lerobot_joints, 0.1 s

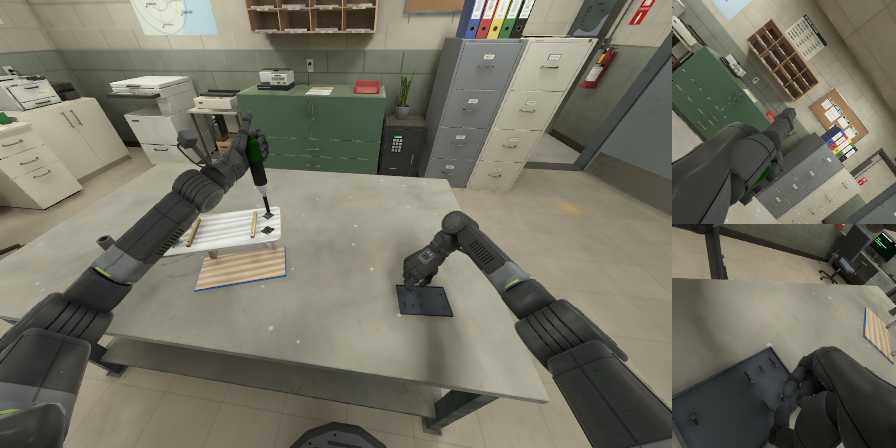R joints 62 21 -51 46 87 -98 -101, 521 -178 784, -4 -2 -100, -50 87 0, 3, tips 18 34 107, 18 60 108, 7 43 74, -10 40 66, -21 39 60. L joints 52 50 -35 96 33 -16 117, 652 242 1169, 54 -84 8, -83 -55 -12, 0, tips 65 -95 80, 21 -43 79, 5 -41 79, -11 -37 77, -29 -45 77. Torso joints 279. Base. Head 7 38. Camera 105 12 1377, 75 10 -65, 13 -99 -1
{"right_j1.pos": 61.7, "right_j2.pos": 20.9, "right_j3.pos": -50.7, "right_j4.pos": 46.3, "right_j5.pos": 87.1, "right_j6.pos": -98.0, "right_j7.pos": -101.3, "right_grip.pos": 3, "right_thumb_x.pos": 17.6, "right_thumb_y.pos": 33.7, "right_thumb_z.pos": 106.6, "right_index_x.pos": 18.0, "right_index_y.pos": 60.0, "right_index_z.pos": 108.2, "right_middle_x.pos": 6.5, "right_middle_y.pos": 43.2, "right_middle_z.pos": 73.8, "right_ring_x.pos": -10.0, "right_ring_y.pos": 39.9, "right_ring_z.pos": 66.3, "right_little_x.pos": -21.2, "right_little_y.pos": 38.9, "right_little_z.pos": 59.6, "left_j1.pos": 51.6, "left_j2.pos": 49.7, "left_j3.pos": -34.8, "left_j4.pos": 95.6, "left_j5.pos": 32.7, "left_j6.pos": -15.8, "left_j7.pos": 117.2, "left_grip.pos": 0, "left_thumb_x.pos": 65.1, "left_thumb_y.pos": -95.2, "left_thumb_z.pos": 79.7, "left_index_x.pos": 21.5, "left_index_y.pos": -43.3, "left_index_z.pos": 79.2, "left_middle_x.pos": 4.8, "left_middle_y.pos": -40.5, "left_middle_z.pos": 78.5, "left_ring_x.pos": -11.0, "left_ring_y.pos": -37.1, "left_ring_z.pos": 76.7, "left_little_x.pos": -28.6, "left_little_y.pos": -45.2, "left_little_z.pos": 77.1, "t1.pos": 278.5, "forward.pos": 0.0, "left.pos": 0.0, "turn_left.pos": 0.0, "pan.pos": 7.4, "tilt.pos": 37.7}

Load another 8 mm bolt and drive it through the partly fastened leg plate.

{"right_j1.pos": 61.7, "right_j2.pos": 21.0, "right_j3.pos": -50.7, "right_j4.pos": 46.3, "right_j5.pos": 87.1, "right_j6.pos": -98.0, "right_j7.pos": -101.3, "right_grip.pos": 3, "right_thumb_x.pos": 17.7, "right_thumb_y.pos": 34.3, "right_thumb_z.pos": 106.6, "right_index_x.pos": 18.0, "right_index_y.pos": 59.4, "right_index_z.pos": 108.2, "right_middle_x.pos": 6.5, "right_middle_y.pos": 43.3, "right_middle_z.pos": 73.6, "right_ring_x.pos": -10.0, "right_ring_y.pos": 39.9, "right_ring_z.pos": 66.4, "right_little_x.pos": -21.0, "right_little_y.pos": 39.1, "right_little_z.pos": 59.0, "left_j1.pos": 51.9, "left_j2.pos": 49.9, "left_j3.pos": -35.1, "left_j4.pos": 95.7, "left_j5.pos": 32.9, "left_j6.pos": -16.0, "left_j7.pos": 117.1, "left_grip.pos": 1, "left_thumb_x.pos": 64.0, "left_thumb_y.pos": -95.7, "left_thumb_z.pos": 79.8, "left_index_x.pos": 21.7, "left_index_y.pos": -43.8, "left_index_z.pos": 74.9, "left_middle_x.pos": 5.0, "left_middle_y.pos": -41.7, "left_middle_z.pos": 73.4, "left_ring_x.pos": -11.0, "left_ring_y.pos": -37.6, "left_ring_z.pos": 72.0, "left_little_x.pos": -28.6, "left_little_y.pos": -44.7, "left_little_z.pos": 75.5, "t1.pos": 278.5, "forward.pos": 0.0, "left.pos": 0.0, "turn_left.pos": 0.0, "pan.pos": 7.4, "tilt.pos": 37.7}
